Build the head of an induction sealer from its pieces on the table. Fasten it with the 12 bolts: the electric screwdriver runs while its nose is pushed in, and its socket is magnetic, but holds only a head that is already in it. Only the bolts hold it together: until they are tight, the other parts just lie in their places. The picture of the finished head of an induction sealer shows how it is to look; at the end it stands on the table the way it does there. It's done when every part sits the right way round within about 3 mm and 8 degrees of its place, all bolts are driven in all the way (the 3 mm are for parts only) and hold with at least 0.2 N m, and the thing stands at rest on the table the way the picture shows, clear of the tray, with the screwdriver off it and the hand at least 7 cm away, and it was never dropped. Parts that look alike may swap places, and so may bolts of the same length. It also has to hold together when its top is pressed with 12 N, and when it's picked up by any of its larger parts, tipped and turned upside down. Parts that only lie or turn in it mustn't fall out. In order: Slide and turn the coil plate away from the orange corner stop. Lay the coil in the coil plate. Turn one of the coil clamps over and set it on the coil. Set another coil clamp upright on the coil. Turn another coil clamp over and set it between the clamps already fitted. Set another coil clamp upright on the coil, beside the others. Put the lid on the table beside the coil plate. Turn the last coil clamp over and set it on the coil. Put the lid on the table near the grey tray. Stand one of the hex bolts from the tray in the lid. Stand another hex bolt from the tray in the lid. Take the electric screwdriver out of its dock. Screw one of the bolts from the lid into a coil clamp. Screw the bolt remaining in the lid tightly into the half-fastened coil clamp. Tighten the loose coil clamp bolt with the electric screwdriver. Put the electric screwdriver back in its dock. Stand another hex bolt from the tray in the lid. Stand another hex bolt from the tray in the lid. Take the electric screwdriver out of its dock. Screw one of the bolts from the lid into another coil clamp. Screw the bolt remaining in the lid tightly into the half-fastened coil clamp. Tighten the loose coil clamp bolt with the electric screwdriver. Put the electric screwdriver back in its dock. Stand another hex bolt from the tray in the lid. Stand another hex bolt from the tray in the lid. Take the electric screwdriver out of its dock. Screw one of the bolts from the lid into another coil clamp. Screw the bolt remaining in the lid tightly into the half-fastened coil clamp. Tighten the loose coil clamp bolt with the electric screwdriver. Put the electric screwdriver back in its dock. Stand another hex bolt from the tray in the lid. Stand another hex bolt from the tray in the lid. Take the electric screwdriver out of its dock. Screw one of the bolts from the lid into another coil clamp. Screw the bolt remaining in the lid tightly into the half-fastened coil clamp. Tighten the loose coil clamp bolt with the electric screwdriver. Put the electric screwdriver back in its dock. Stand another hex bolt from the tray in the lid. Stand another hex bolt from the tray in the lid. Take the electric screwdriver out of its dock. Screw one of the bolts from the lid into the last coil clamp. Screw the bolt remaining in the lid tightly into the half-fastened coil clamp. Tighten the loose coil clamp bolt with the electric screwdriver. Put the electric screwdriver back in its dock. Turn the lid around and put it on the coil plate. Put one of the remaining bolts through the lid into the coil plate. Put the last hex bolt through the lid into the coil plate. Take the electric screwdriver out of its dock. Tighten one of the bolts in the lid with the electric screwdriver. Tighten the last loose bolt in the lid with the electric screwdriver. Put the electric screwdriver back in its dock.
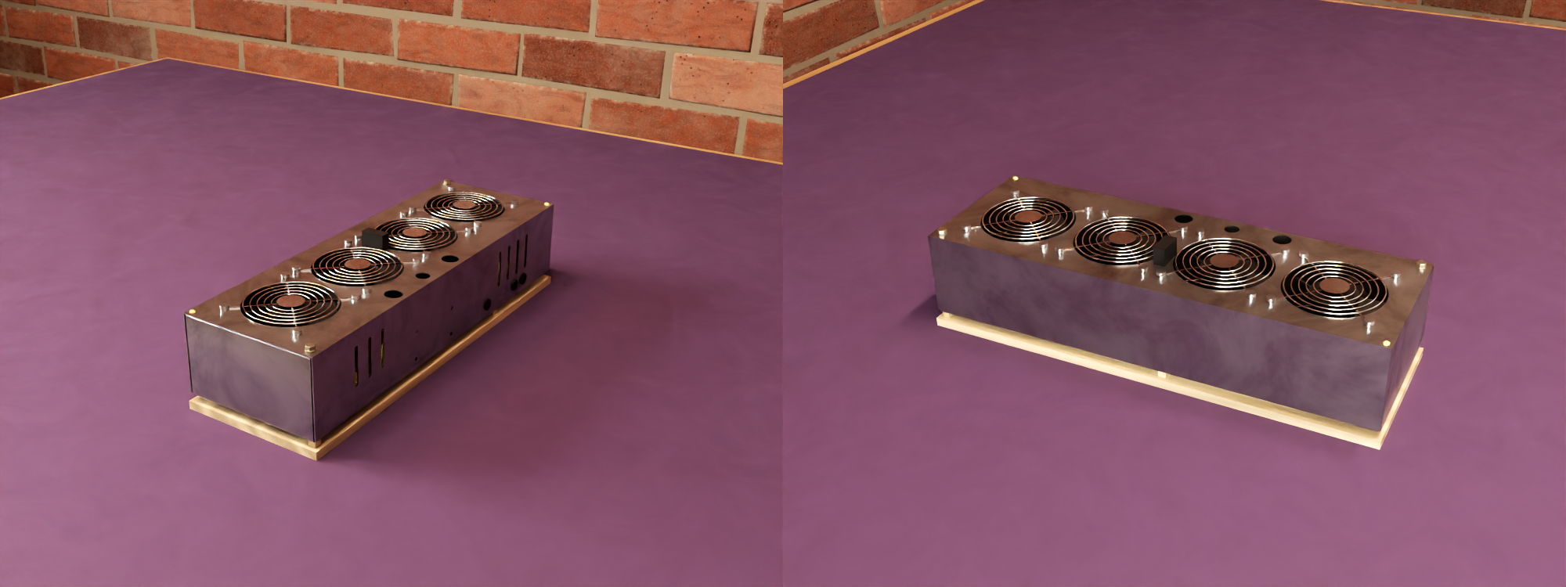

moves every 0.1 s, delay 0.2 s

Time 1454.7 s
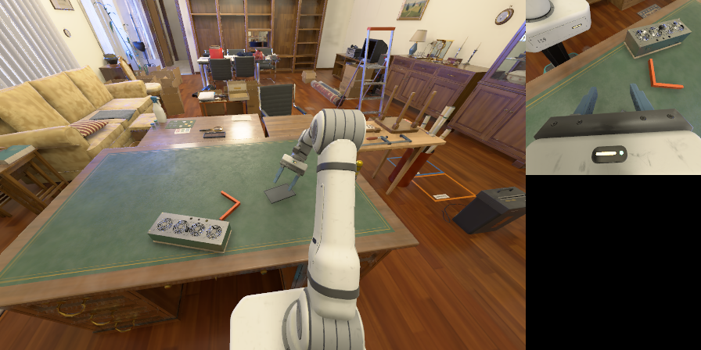C542 R528637384451570448416478550060e544549338

R548492517512501493500
R548491518512500493500
R549491518511500493500
R549492517511500492500
R549491517511499492500
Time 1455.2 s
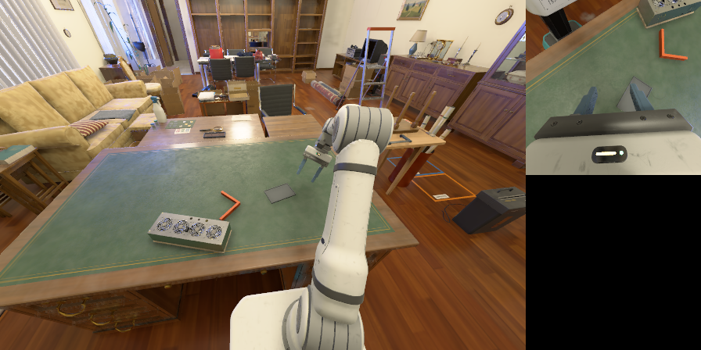C542 R554632393458585467415476546060e553546333

R549490518511499491500
R550491519510499491500
R549490518509498490500
R549491518509498490500
R549493518509498490500
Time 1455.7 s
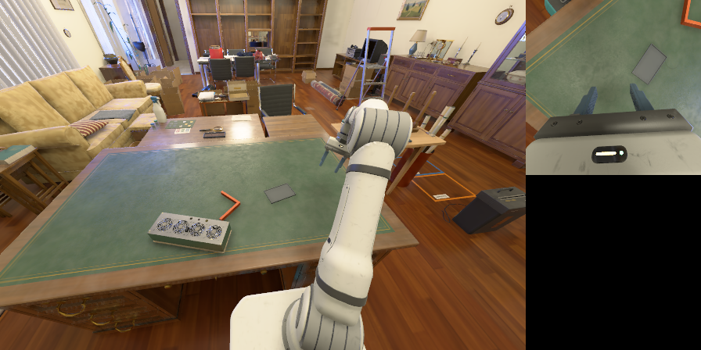C542 R581627403472595485411480541060e561547332

R551495518508498490500
R550497517507498490500
R544501515506498491500
R537503511505498492500
R526504507503498494500
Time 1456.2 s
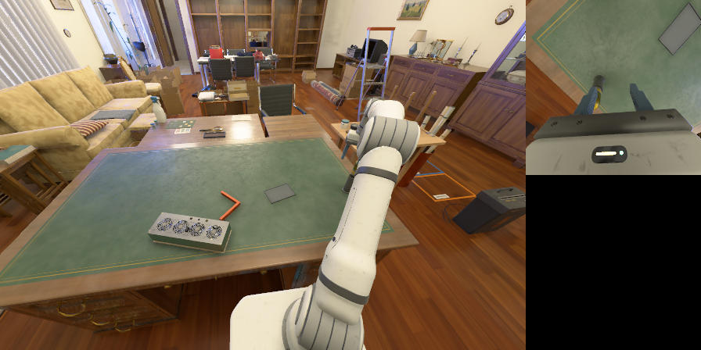C542 R608623412490599499407491535060e569552334

R516503504502499496500
R508502502
hold
hold
hold
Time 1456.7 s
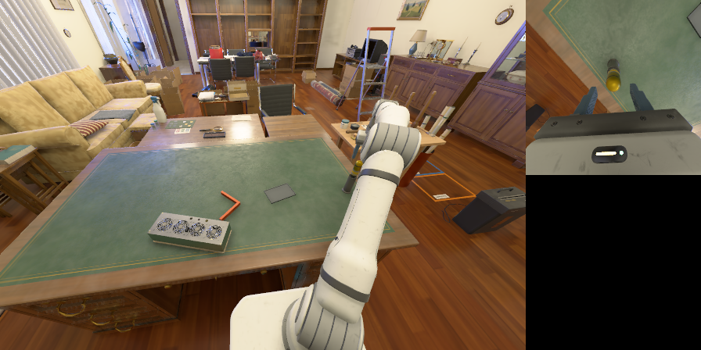C542 R621624416499600504406498533060e573557336

hold
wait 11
R500502500500500500492
R500506501
R500514501
R500523501
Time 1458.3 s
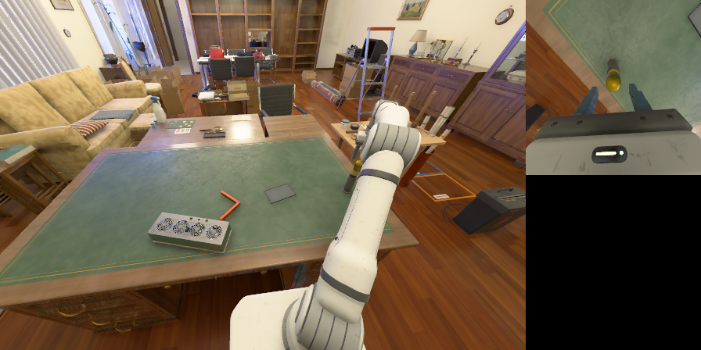C542 R621625416499600504406498533052e573557336

R500529501
R500532501
R500531500
R500528499
R500521499
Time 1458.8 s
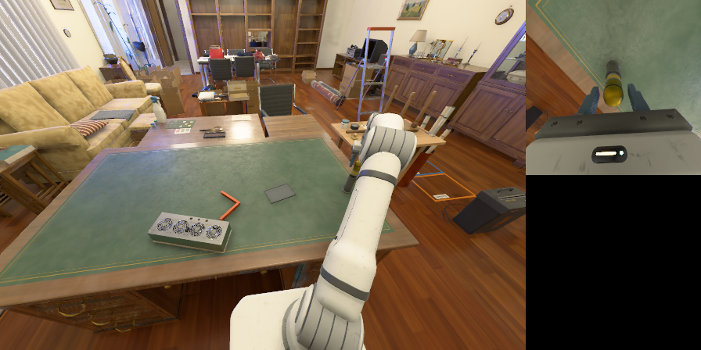C542 R621639417499600504406498533052e574560338

R501512500
R501506500
hold
hold
R499499500500500500460
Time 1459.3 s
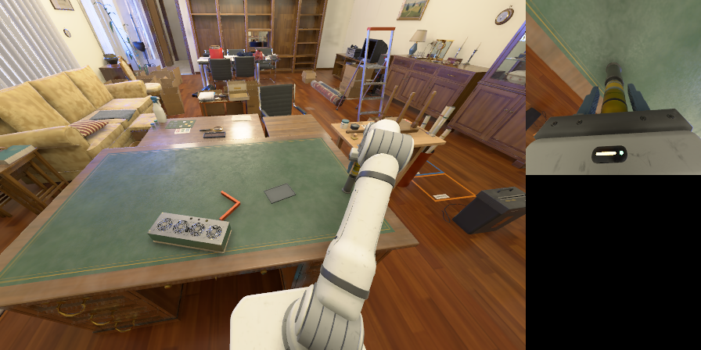C542 R621647417499600504406498533052e575562340

R499499500500500500460
R500500500500500500460
R500500499500500500460
R500500499500500500460
R501500499500500500466
hold
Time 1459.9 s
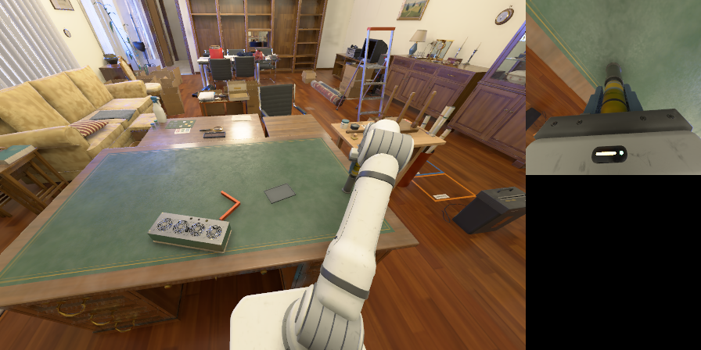C542 R621647417499600504406498533034e575562340

hold
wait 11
R501499499
R501496499
R501492499
R501486499
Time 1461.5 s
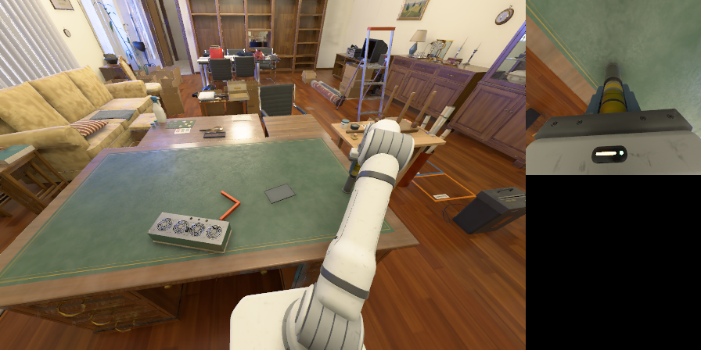C542 R620647417499600504406497533033e575562339

R501480499
R500476500
R500473501
R500472501
R500471500
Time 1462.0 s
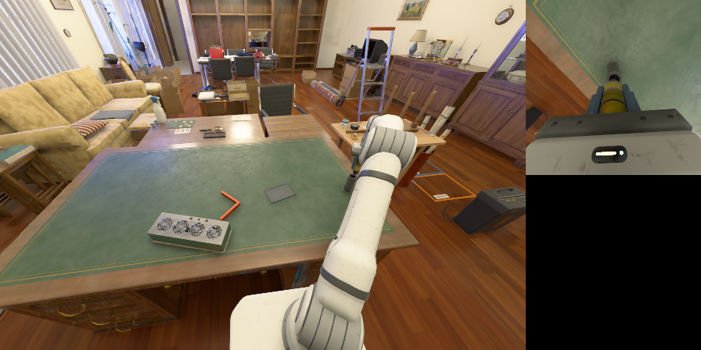C542 R621636417499600504406498533033e574559338

R500471499
R500472500
R495475501500498500500
R488479502500495500500
R477484504500490500500
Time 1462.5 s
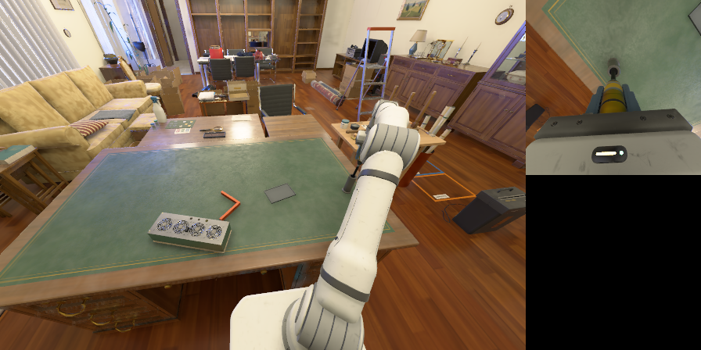C542 R620622417499600504405498532033e573557336

R468490505500486500500
R457495507500482500500
R450499506500479500500
R448500503500478500500
R448500500500478500500
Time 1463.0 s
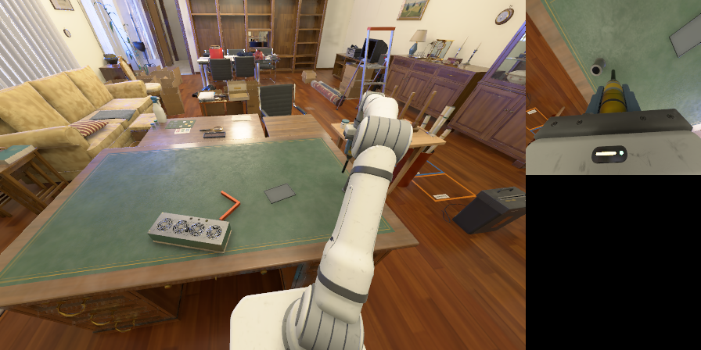C542 R604618420498600504400498508033e566552335

R448499499500477500500
R448499499500477500500
R449500498500477501500
R449501496500476501500
R449500494500476500500
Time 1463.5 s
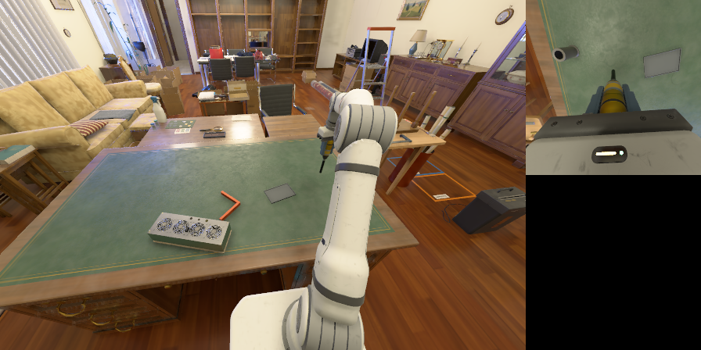C542 R576618422498600503406499466033e552544332

R448499491500476500500
R448500489500476500500
R449501487500475500500
R450502484499475500500
R452502482499475501500
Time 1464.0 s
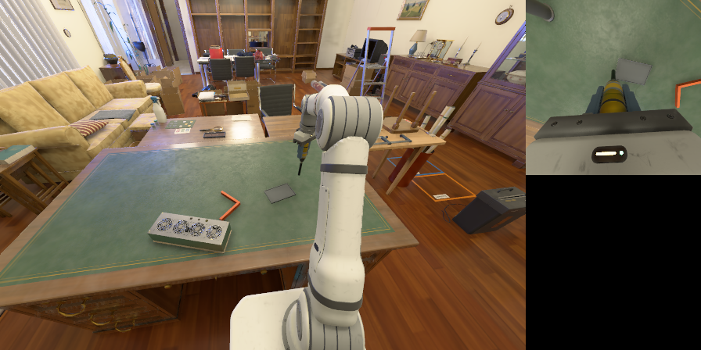C542 R544620418497600502435499424033e538538325

R453501481500475501500
R453500481500475500500
R454501478500474500500
R456502476500473501500
R457501474500473501500
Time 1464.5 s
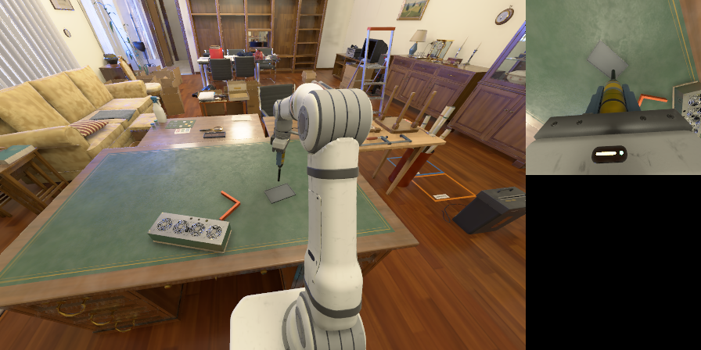C542 R519621409496600500472499404033e530534319

R457500472500473500500
R458501470500473500500
R460502468500473500500
R461501467500472500500
R462500465499471500500
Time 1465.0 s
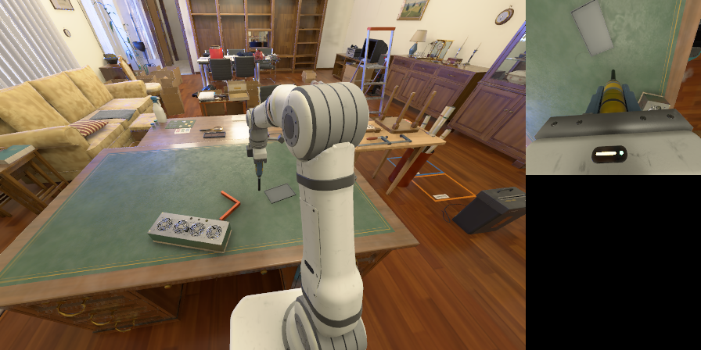C542 R492622392497600499528500404033e521529308

R463500463499471501500
R465501461500471501500
R467501459500471500500
R470502459499471500500
R476502462499473500500
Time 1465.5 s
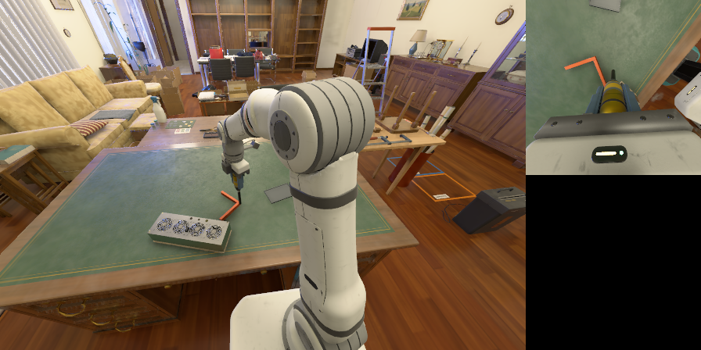C542 R471623371498600497574500433033e517525297

R482501466500477501500
R488500475500483501500
R492500484500489500500
R496500493
R499499498499499500500
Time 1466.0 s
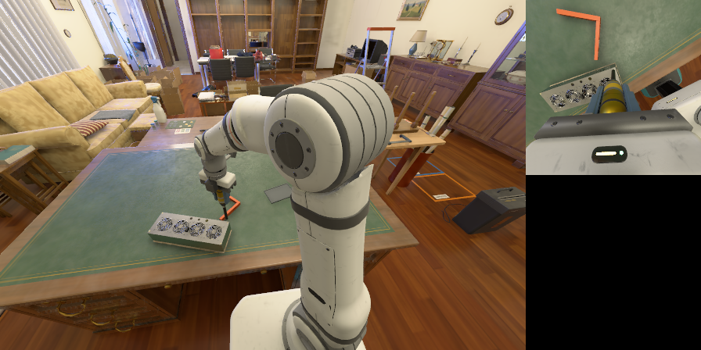C542 R462624355499600497593500464033e517524290

hold
hold
hold
hold
hold
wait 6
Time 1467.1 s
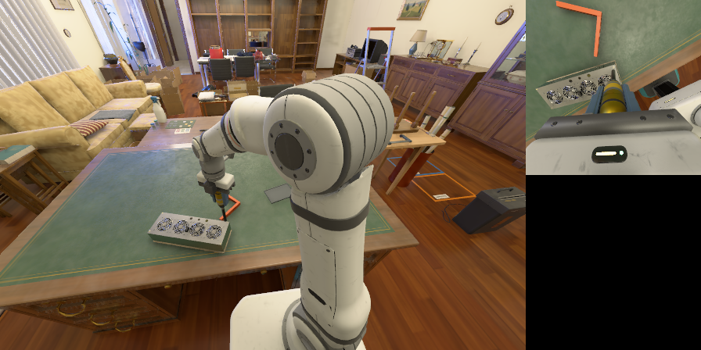C542 R461625353499600496594499467033e517524290

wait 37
R501501502
R503503503
R503505504
R502506503
R501505502
R501502501
hold
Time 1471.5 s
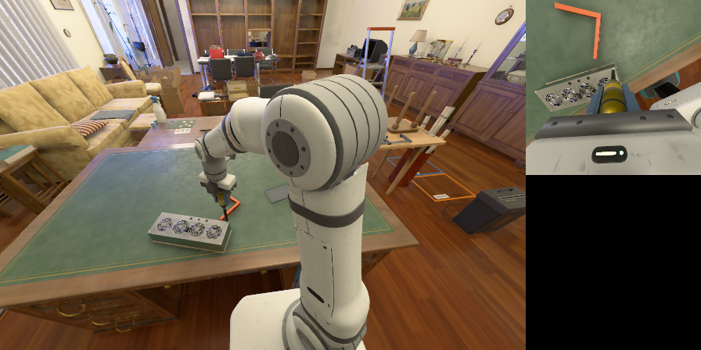C542 R462627355499600496594499467033e516524292

hold
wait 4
R500500500
R500501499
R500502499
R500503499
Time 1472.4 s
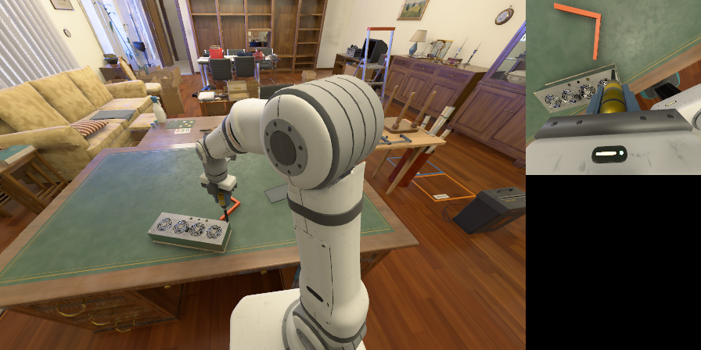C542 R462628355499600496594499467033e516524292

R500503500
R500503500
R500503500
hold
R500503500
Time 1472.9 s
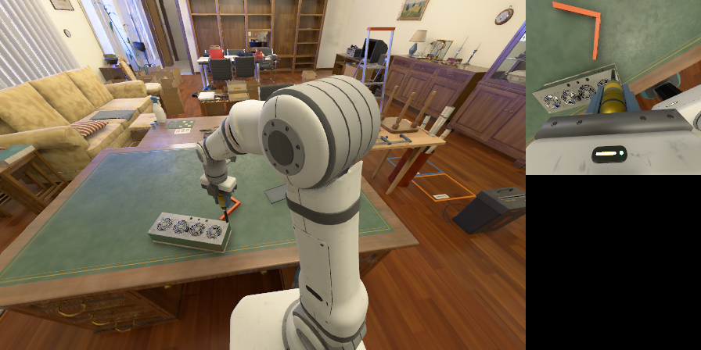C542 R462630355499600496594499467033e515525292

hold
hold
hold
hold
hold
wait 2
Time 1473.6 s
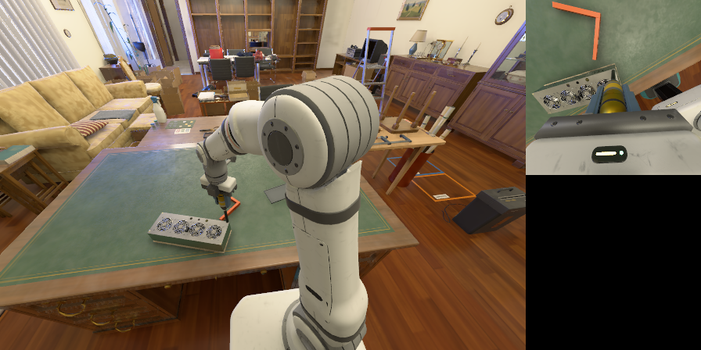C542 R462630355500600496594499467033e515525293

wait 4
R499503500
hold
hold
hold
R499504500
hold
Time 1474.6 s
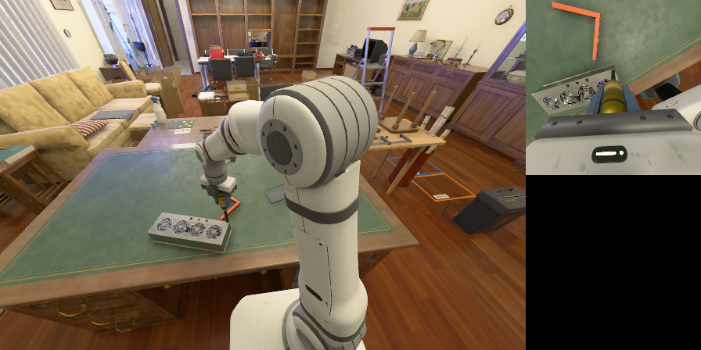C542 R462630355500600496594499467033e515525293

R499503500
hold
hold
R500503500
hold
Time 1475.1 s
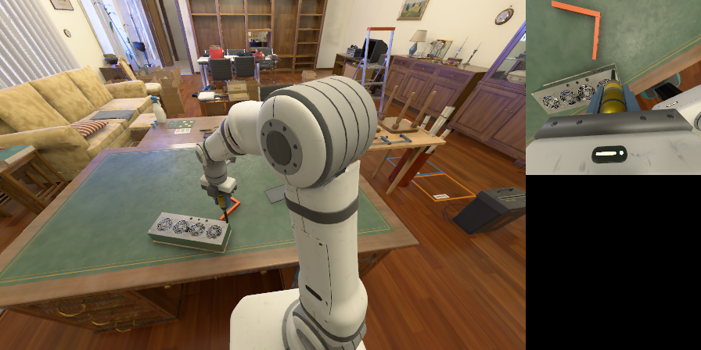C542 R462630355500600496594499467033e515525293

R500503501
R500503501
hold
R500503500501500500500
hold
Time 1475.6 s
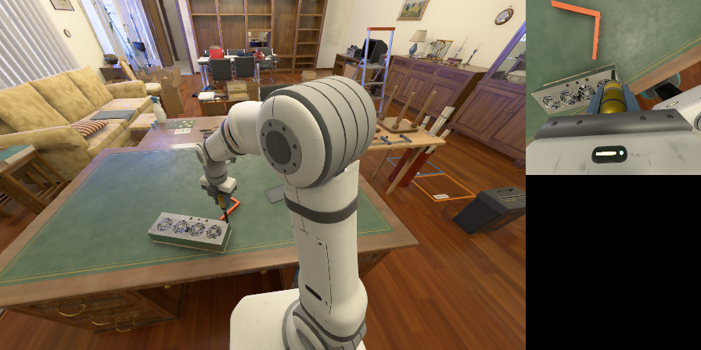C542 R462630355500600496594499467033e515525293

R500503500
hold
hold
R500504500
hold
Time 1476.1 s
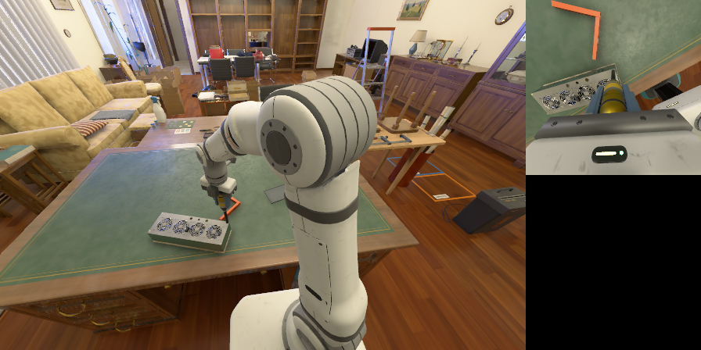C542 R462631355499600496594499467033e515525293

R500503501
hold
hold
hold
R500503500
